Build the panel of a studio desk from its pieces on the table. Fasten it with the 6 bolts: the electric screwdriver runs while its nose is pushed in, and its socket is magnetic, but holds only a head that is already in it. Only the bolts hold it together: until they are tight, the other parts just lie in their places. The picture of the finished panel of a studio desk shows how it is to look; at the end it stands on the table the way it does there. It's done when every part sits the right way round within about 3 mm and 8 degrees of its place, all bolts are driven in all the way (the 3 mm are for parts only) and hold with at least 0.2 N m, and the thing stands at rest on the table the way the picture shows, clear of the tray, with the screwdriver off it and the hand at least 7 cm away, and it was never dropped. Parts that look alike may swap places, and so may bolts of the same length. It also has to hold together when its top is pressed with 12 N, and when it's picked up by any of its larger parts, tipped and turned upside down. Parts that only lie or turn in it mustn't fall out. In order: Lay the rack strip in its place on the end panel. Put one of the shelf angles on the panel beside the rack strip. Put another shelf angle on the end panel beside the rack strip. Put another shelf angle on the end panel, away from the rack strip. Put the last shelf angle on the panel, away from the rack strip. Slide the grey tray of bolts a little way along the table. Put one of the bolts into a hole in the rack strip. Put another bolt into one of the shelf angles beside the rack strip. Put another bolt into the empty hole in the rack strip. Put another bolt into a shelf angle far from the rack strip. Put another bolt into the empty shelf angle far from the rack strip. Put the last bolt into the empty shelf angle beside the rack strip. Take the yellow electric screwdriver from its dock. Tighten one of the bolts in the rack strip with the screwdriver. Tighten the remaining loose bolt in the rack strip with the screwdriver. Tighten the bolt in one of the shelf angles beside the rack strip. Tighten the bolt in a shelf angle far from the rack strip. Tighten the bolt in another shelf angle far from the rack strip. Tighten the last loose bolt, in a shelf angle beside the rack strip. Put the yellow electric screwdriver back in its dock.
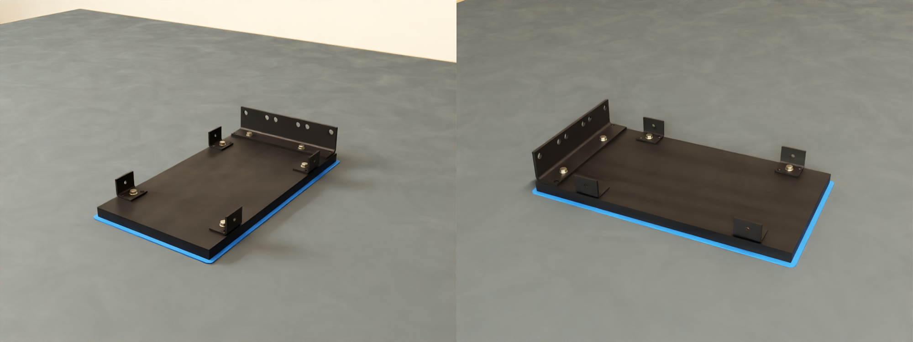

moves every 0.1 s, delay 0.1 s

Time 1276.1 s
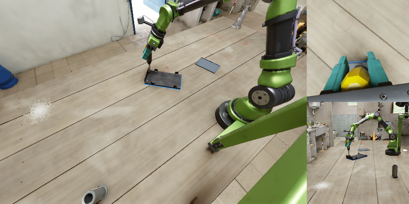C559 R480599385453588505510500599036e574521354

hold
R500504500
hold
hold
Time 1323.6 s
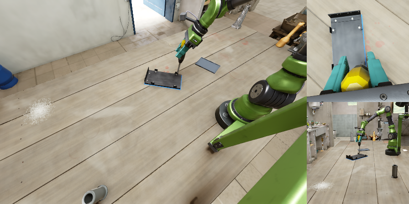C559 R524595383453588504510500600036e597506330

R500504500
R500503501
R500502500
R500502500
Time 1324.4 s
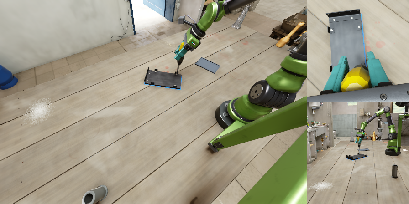C559 R523598383453588505510500599036e597507333

R500506500
R500507500
hold
hold
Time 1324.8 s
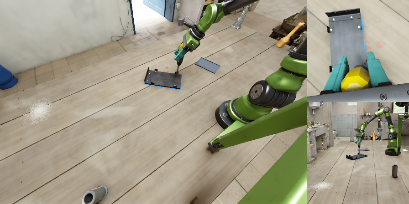C559 R523600383453588504510501599036e597507334

hold
R500504500
hold
R501504499
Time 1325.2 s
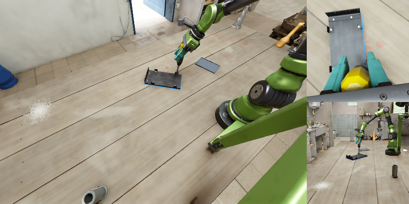C559 R523600383453588504510501599036e597507334

hold
hold
R500504500
hold
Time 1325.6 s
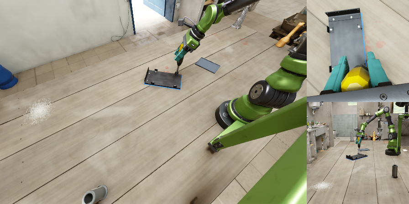C559 R523600383453588505510500599036e597507334

hold
R500504500
hold
hold
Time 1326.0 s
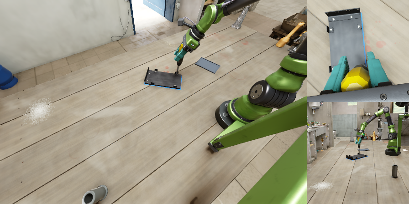C559 R523600383453588504510500599036e597508334

R500504500
hold
R500504500
hold
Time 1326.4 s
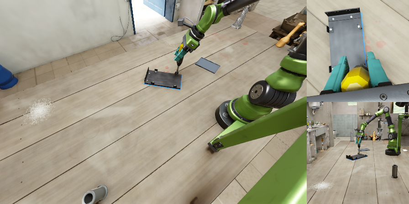C559 R523600383453588504510501599036e597508335

hold
hold
hold
R500504500
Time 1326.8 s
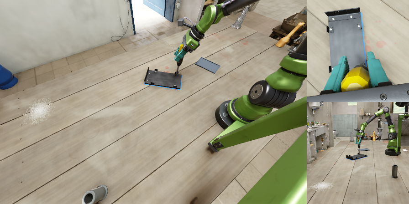C559 R523600383453588504510501599036e597508335

hold
hold
R500504500
R500504500
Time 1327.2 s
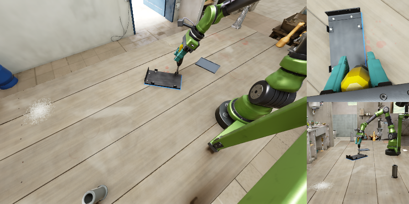C559 R523601383453588504509500600036e597508335

hold
hold
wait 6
R500503499
R500500499500496501500
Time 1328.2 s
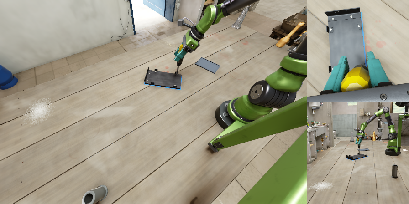C559 R523601383453588504510500599036e597508335

R500497498500494501500
R501497499500498500500
R500498500500502500500
R500498500500499500500
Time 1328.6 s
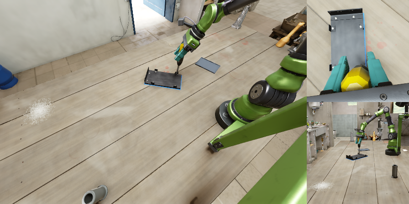C559 R523600383452588503506500600036e597508335

R500497499500496500500
R500496501500500500500
R500496501500504500500
R500497500500502500500
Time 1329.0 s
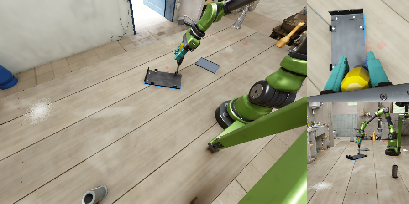C559 R523599383452588503506500600036e597508334

R501497500500499500500
R500498500500498500500
hold
hold
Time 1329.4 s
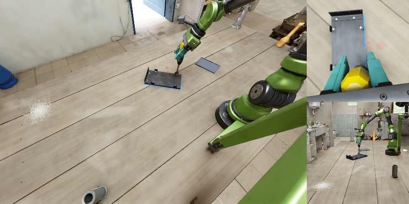C559 R523598383452588502505500600036e597507334

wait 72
R500495500
R500490500
R500487500
R501486500
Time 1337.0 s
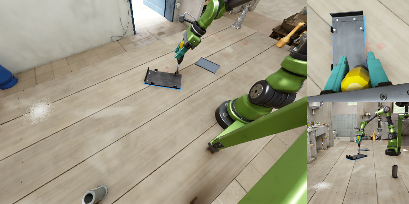C559 R523596383452588502505500600036e597507332

R501485497
R500485493
R499490479500502499500
R499497463
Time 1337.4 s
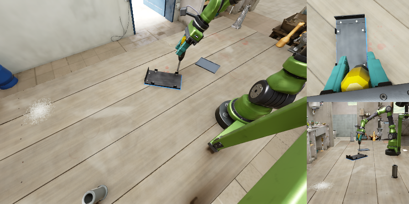C559 R523589380452588503506500600036e596505327

R499501457500502500500e481495446
R500501461500503500500
R499500469
R500502479500501500500
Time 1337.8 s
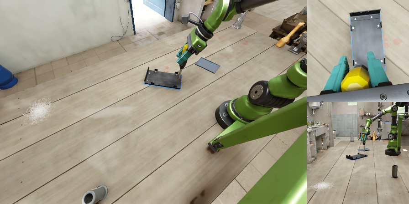C559 R523590363453588505510500600036e589503305

R500503488
R500503496
hold
R500500500
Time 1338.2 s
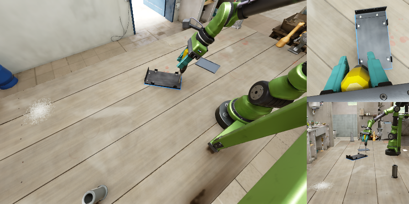C559 R523591359452588505510500600036e588504298

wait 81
R499500500
R497502500
R495505501
R493507501
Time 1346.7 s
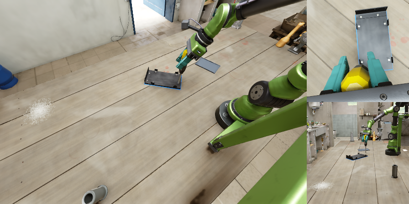C559 R522592359452588505510500600036e588504299

R493507500
R494507500
R496507500
R499506499
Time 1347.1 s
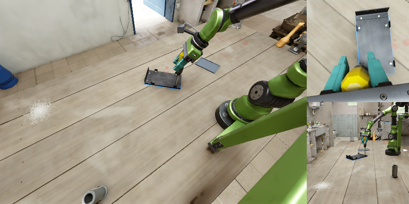C559 R519596359452588505510500599036e589503305

R500504499
R500503500
R500503500
R500503500
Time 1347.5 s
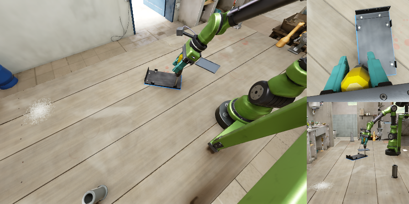C559 R519598359452588505510500600036e589503308

R500502500
R501502500
R500502500499500500500
R500504500
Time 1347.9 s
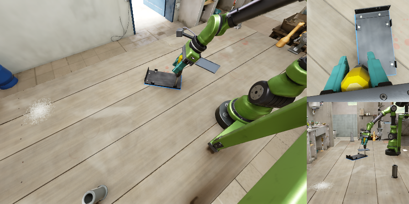C559 R519599359452588505510499599036e590503309

hold
R501504499
R500504500
R500504500
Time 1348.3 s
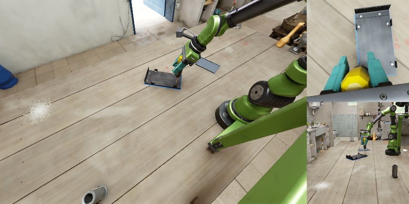C559 R519599359452588505510500599036e590503311

R500504500
hold
hold
R500504499
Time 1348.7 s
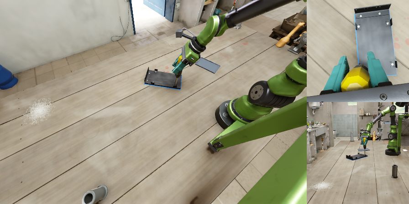C559 R519600359453588505510500599036e590503312

hold
hold
R501504500
hold
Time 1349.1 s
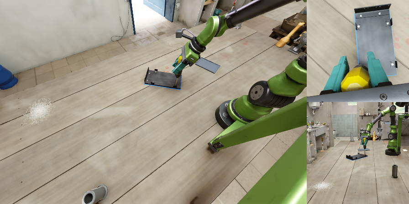C559 R519600359453588505510500599036e590503312

hold
hold
R500504499
hold
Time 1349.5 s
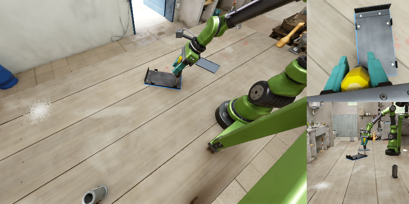C559 R519600359453588504510500599036e590503312

hold
hold
hold
R501504500
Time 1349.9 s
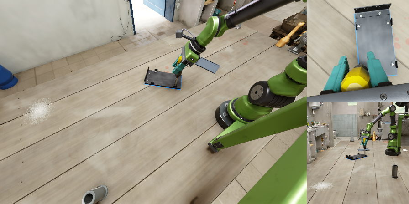C559 R519600359453588505510500599036e590503312

hold
hold
R500503500
hold
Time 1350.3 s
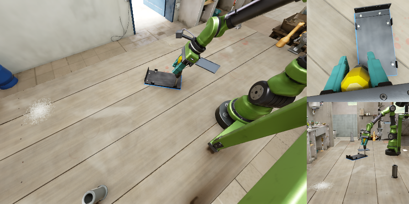C559 R519600359453588504510500599036e590503313

R500503499
R500504499
hold
hold
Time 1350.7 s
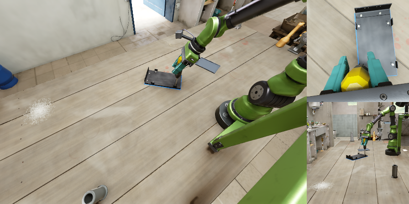C559 R519601359453588504509500600036e590503313

hold
hold
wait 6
R500503500500499500500
R500500499500495500500
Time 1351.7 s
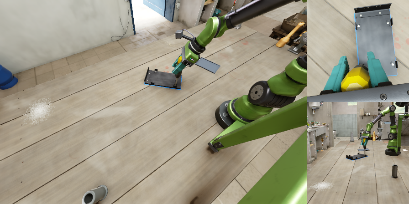C559 R519601359453588505510500600036e590503313

R500498499500495501500
R501498500500500501500
R500498500500502500500
R500498499500498500500
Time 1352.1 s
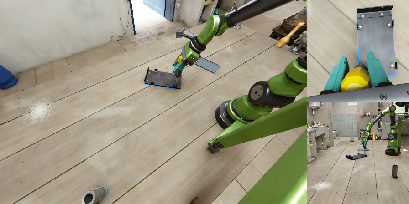C559 R519600359452588503507500600036e590503312

R500497499500496500500
R500496501500501500500
R500496502500504500500
R500497501500501500500
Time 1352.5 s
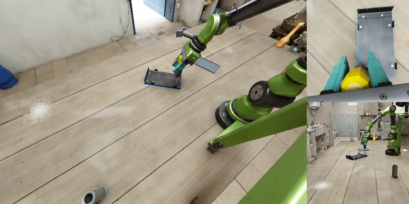C559 R519599359452588503506500600036e590503312

R500497500500498500500
hold
hold
hold
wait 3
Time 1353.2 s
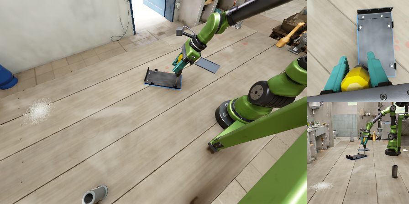C559 R519598359452588502505500600036e590503311

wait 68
R500497500
R500493500
R500489500
R500486499
R500485499
